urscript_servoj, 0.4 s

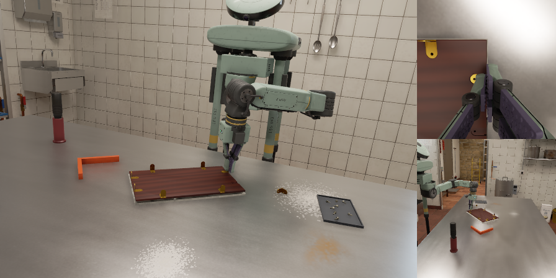R joints -72 95 81 116 74 97 96, 624 81 39, -10 -8 -99, -62 78 0, 0. Torso joints 543. Base. Camera 1533 310 403, -91 -30 -29, -34 94 8
servoj([-1.2523, 1.6631, 1.4114, 2.0180, 1.2836, 1.6899, 1.6725])
rq_move(255)
set_torso([0.543])
set_base([0.000, 0.000, 0.0000])

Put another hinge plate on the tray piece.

servoj([-1.2709, 1.6884, 1.4102, 2.1190, 1.3777, 1.6439, 1.6047])
rq_move(254)
set_base([0.000, 0.000, 0.0001])
